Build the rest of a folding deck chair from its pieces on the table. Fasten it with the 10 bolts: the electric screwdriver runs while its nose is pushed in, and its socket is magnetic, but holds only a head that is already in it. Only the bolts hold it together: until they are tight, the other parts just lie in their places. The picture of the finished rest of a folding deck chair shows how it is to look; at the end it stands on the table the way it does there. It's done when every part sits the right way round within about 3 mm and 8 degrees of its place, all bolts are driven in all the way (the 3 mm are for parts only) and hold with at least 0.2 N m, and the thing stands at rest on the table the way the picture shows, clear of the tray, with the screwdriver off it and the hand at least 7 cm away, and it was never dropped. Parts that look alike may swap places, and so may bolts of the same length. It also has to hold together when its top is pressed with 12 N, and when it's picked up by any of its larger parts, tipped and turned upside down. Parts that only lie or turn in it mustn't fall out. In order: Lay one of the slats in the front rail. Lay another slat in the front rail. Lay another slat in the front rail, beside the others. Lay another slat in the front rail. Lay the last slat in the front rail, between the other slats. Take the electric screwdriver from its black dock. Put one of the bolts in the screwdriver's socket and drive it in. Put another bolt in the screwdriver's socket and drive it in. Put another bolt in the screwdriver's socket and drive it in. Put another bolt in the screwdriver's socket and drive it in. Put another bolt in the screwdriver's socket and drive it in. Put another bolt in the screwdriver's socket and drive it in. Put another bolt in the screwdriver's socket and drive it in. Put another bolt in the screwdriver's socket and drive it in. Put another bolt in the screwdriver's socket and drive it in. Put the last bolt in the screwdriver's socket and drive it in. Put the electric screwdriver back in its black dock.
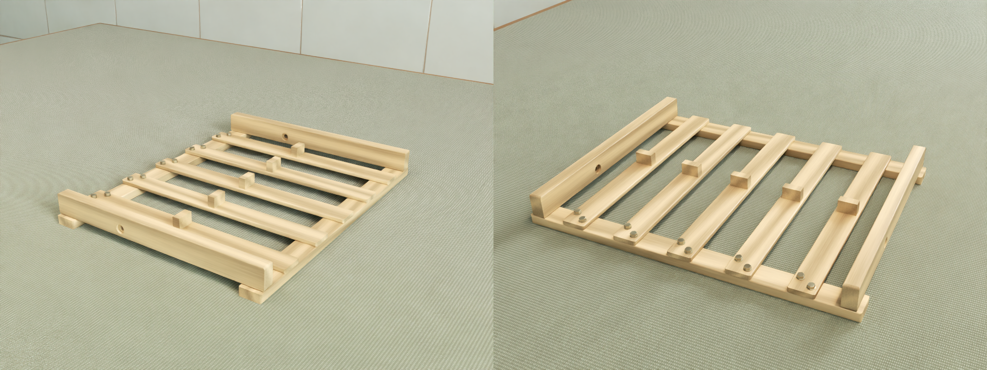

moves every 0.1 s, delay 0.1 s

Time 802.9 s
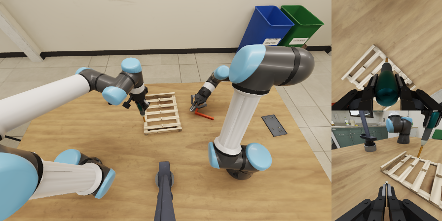C558 R540696375439540432426501567002 L464667361499600499421500561037

R499505501
hold
hold
hold
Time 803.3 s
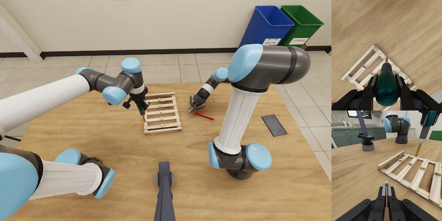C558 R539698375437540433427500568002 L464667361499600499421500561037

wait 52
L500502498501500500500
L502499496502500501500
L504498493504500503500
L506500490507500504500
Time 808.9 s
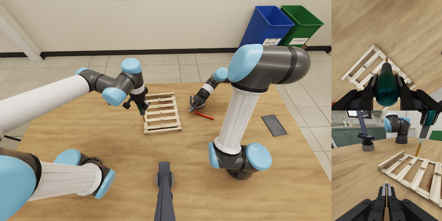C558 R539698375437539433427500568002 L464667360498600500421499561037

L507502487509501504500
L507502487509501505500
L508503486509500505500
L508504486510500505500
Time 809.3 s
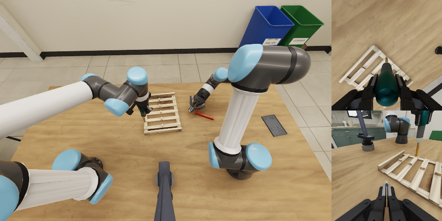C558 R539698375437539433427500568002 L467667355491599513422485561037

L508505486509500505500
L507506487508500505500
L506504489506500504500
L503500494503500502500
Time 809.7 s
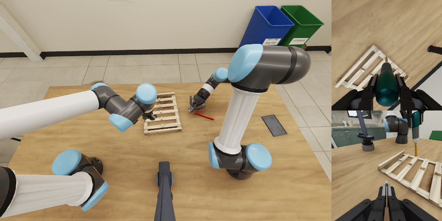C558 R539698375437539433427500568002 L471668349483594528424470557037

L500492497
L500482498500499500500
L506476501
L516478507499497500500
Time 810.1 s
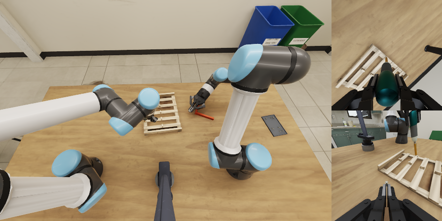C558 R539698375437539433427500568002 L471665347482593531424467556037

L527482512496495499500
L537485516495494497500
L544487519494492496500
L547488521494491495500
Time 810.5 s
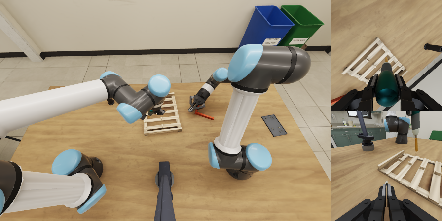C558 R539698375437540433427500568002 L482657352481595526420470552037

L547488522494491495500
L547487522494491494500
L546487521494491494500
L544488520495491494500
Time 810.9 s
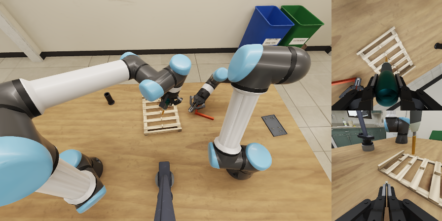C558 R539698375437540433427500568002 L502652361485598514412480542037

L544488520495491494500
L543488520495491494500
L540488519495491494500
L535490515496492494500
